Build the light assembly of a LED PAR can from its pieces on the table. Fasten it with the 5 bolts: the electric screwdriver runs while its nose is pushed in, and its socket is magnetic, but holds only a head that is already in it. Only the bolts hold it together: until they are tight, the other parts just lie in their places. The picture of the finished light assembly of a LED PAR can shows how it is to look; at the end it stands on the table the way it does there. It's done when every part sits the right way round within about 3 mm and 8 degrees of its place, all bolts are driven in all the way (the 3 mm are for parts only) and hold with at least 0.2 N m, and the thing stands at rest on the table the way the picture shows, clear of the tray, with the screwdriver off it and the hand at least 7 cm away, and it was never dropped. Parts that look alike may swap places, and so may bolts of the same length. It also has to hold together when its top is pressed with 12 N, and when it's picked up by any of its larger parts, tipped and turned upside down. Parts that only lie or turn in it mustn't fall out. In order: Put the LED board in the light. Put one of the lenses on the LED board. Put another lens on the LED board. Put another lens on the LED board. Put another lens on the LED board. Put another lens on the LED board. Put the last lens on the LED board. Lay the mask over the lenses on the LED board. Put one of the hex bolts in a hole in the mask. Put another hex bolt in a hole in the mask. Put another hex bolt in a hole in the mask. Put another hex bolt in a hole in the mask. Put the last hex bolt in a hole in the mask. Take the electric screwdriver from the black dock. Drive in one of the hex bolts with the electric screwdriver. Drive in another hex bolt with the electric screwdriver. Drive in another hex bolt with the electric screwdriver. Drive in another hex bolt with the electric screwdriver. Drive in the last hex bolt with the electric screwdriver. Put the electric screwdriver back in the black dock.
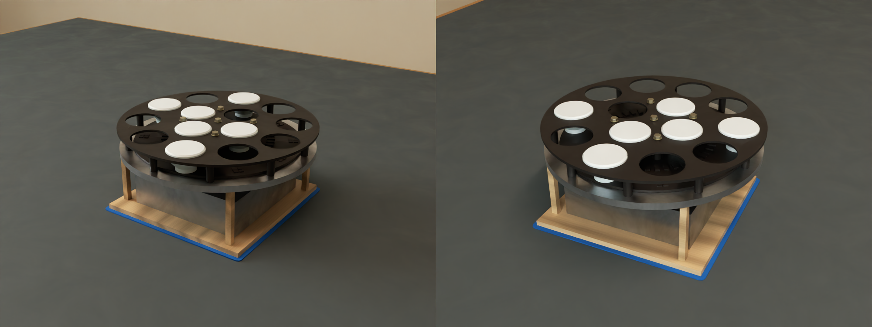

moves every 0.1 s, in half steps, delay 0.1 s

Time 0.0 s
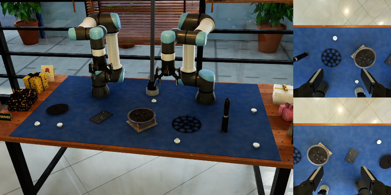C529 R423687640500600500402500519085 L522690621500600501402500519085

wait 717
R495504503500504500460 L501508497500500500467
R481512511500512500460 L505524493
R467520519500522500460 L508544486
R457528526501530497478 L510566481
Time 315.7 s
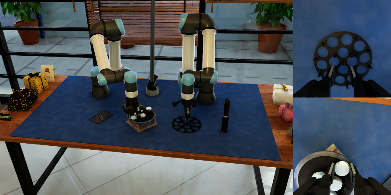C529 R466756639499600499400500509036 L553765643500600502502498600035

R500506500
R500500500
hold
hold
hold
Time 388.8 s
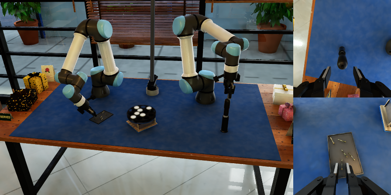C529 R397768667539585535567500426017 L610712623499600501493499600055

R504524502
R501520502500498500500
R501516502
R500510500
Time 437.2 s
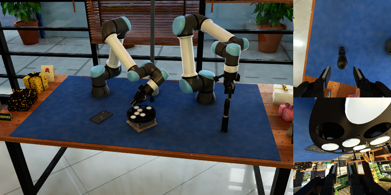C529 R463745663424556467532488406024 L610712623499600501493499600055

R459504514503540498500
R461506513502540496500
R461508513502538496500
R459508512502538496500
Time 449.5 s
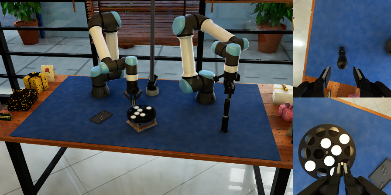C529 R469742658500596472401496488006 L610712623499600501493499600055

R573504475462504494500
R562512476464504493500
R549518481468504493500
R529526490479502496500
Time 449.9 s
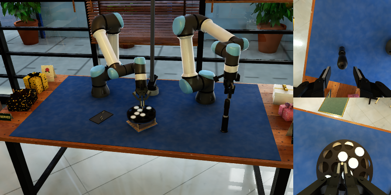C529 R484743653503585448400499492006 L610712623499600501493499600055

R511530496
R503520498499500498500
hold
R500502500
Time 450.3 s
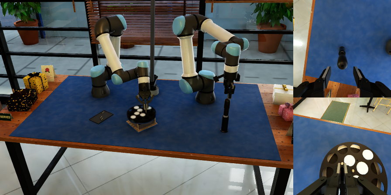C529 R487747652504582442400500493006 L610712623499600501493499600055

hold
hold
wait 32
R498502501
R497504499
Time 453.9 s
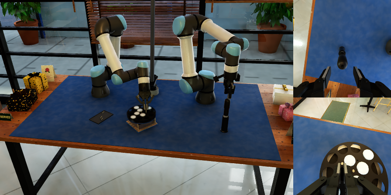C529 R487748652504582443400500493006 L610712623499600501493499600055

R497506499
hold
hold
hold
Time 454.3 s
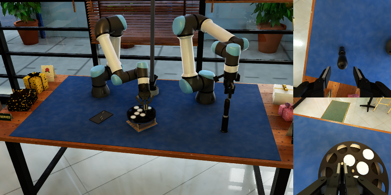C529 R486749652504582443400500493006 L610712623499600501493499600055

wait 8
R500500500502500499500
R500502500
R500504500
R500506500
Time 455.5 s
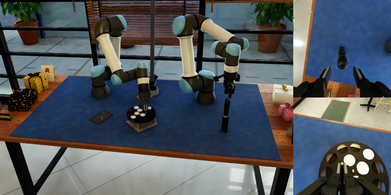C529 R486749652505582443400501493006 L610712623499600501493499600055

R500504500
R500504500
R500504500
R500504500
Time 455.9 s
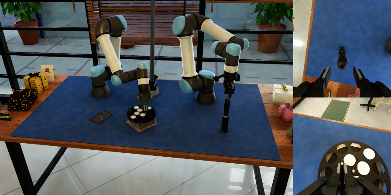C529 R486750652505582443400500493006 L610712623499600501493499600055

R500504500
R500506500
hold
R498504501
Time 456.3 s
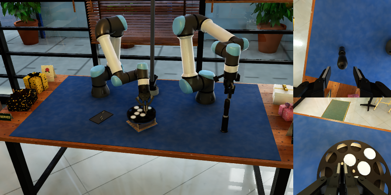C529 R486751652505582443400500493006 L610712623499600501493499600055

hold
R500502500
hold
hold
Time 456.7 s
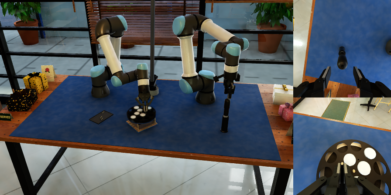C529 R486751652505582443400500493006 L610712623499600501493499600055

hold
hold
hold
hold
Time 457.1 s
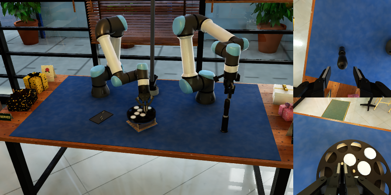C529 R486751652505582443400500493006 L610712623499600501493499600055

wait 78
R500500500500500500515
R500500500500500500509
hold
hold
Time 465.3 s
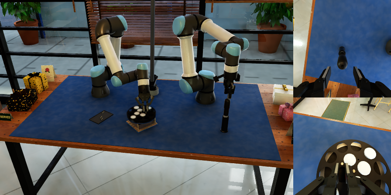C529 R486751652505582443400500493014 L610712623499600501493499600055

hold
R499490503
R498472505
R484464512509502500500
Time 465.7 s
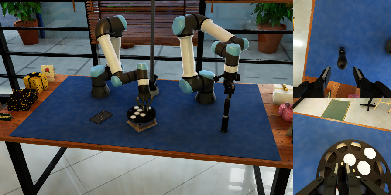C529 R486751652505582443400501493015 L610712623499600501493499600055

R462468519521504497500
R446480526530506497500
R435490532535508496509
R430498530535508496500
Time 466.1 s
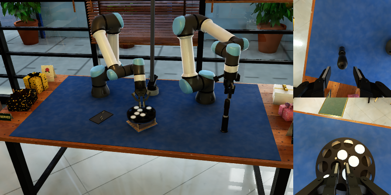C529 R477744657504590457400503496015 L610712623499600501493499600055

R428504527536508495500
R430508526538508494500
R433506524539508496500
R431506525537508497500
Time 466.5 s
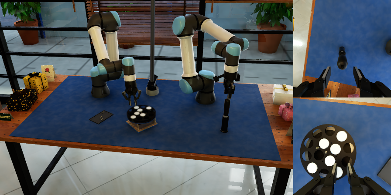C529 R463745663506597479400507503024 L610712623499600501493499600055

R430510526537508497500
R432514527539508496500
R432516527539508496500
R432518527537506497500
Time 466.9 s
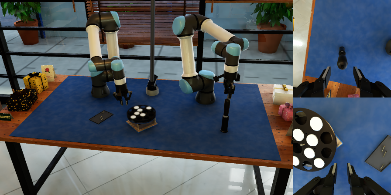C529 R449747668509599506401508511024 L610712623499600501493499600055

R432520527539506496500
R434522526539508496500
R436524525537508497500
R437528526537508497500
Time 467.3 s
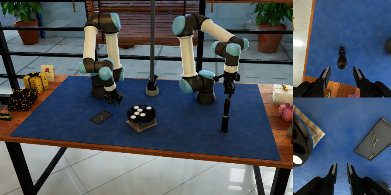C529 R432752675514593535402508519024 L610712623499600501493499600055

R435532527537506497500
R432534527537506497500
R431532525537508497500
R437532522537506497500
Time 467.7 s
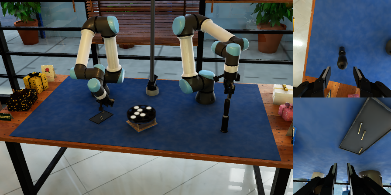C529 R420758680519581555403505526024 L610712623499600501493499600055

R442536519533506497500
R456536516526504497500
R475528509515502498500
R490516503
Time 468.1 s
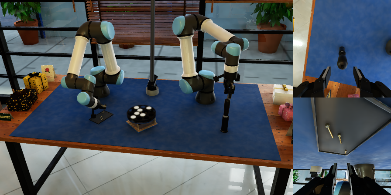C529 R408765685524566571405501531024 L610712623499600501493499600055

hold
R499502498
hold
hold
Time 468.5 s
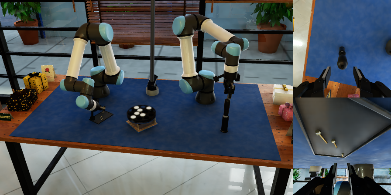C529 R407767685524564573405500531024 L610712623499600501493499600055

hold
hold
hold
hold
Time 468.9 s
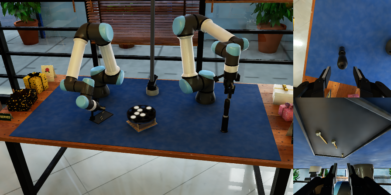C529 R407767685524564573405500531024 L610712623499600501493499600055

hold
hold
hold
hold
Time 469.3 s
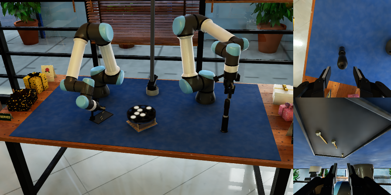C529 R407767685524564573405500531024 L610712623499600501493499600055

hold
hold
hold
hold
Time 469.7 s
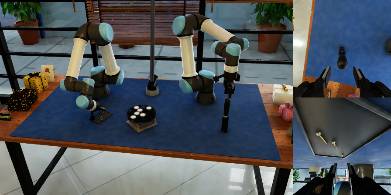C529 R407767685524564573405500531024 L610712623499600501493499600055

hold
hold
hold
hold
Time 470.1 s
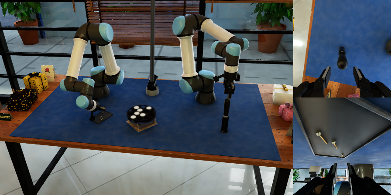C529 R407767685524564573405500531024 L610712623499600501493499600055

hold
hold
hold
hold
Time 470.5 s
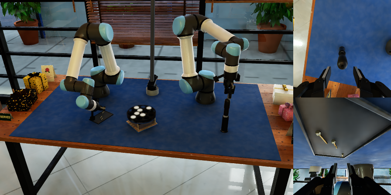C529 R407767685524564573405500531024 L610712623499600501493499600055

hold
hold
hold
hold
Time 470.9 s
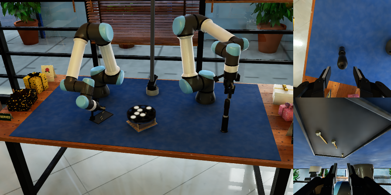C529 R407767685524564573405500531024 L610712623499600501493499600055

hold
hold
hold
hold
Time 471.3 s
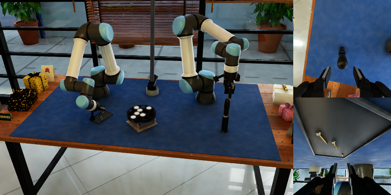C529 R407767685524564573405500531024 L610712623499600501493499600055

hold
hold
hold
hold
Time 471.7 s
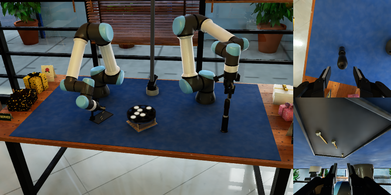C529 R407767685524564573405500531024 L610712623499600501493499600055

hold
hold
hold
hold
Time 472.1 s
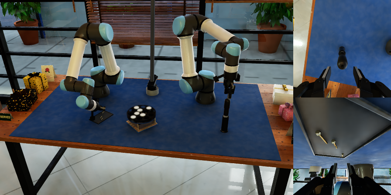C529 R407767685524564573405500531024 L610712623499600501493499600055

hold
hold
hold
hold
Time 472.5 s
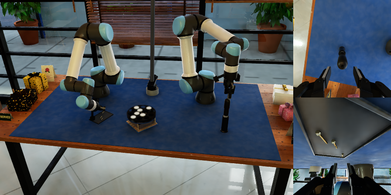C529 R407767685524564573405500531024 L610712623499600501493499600055

hold
hold
hold
hold
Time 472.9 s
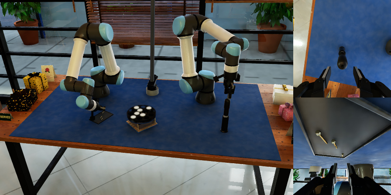C529 R407767685524564573405500531024 L610712623499600501493499600055

hold
hold
hold
hold
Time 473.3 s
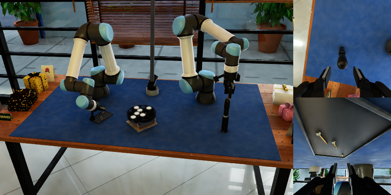C529 R407767685524564573405500531024 L610712623499600501493499600055

hold
hold
R501500502501500502493
R501506502
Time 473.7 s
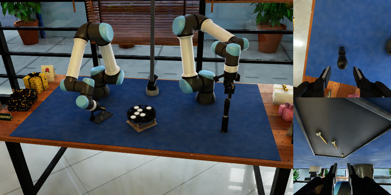C529 R407767685524564573405500531024 L610712623499600501493499600055

R501516502502498499500
R502522503
R502522503500498500500
R501520502
